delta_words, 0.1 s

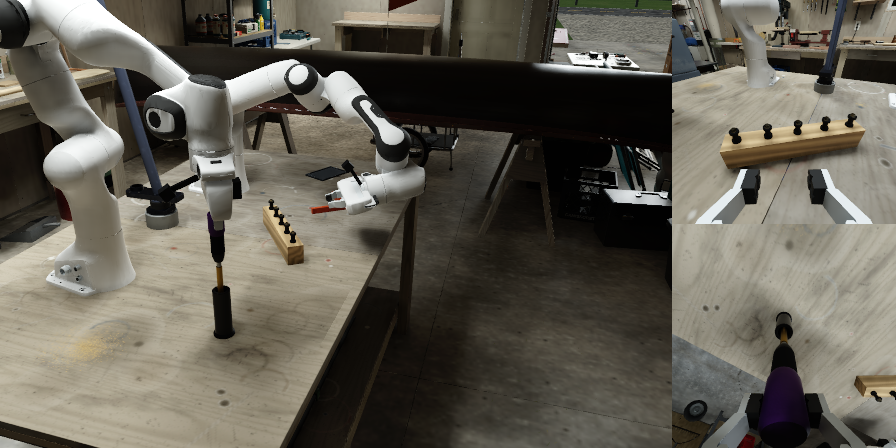R -239 471 1086, -1 100 0, -32 0 95, 34. L -5 613 1560, -97 19 -15, -15 0 99, 40. Camera 1511, 1 40 92, 100 -2 0

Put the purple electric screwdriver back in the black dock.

R left 1 down 30 tipaway 0 close 10 L right 0 tipaway 0
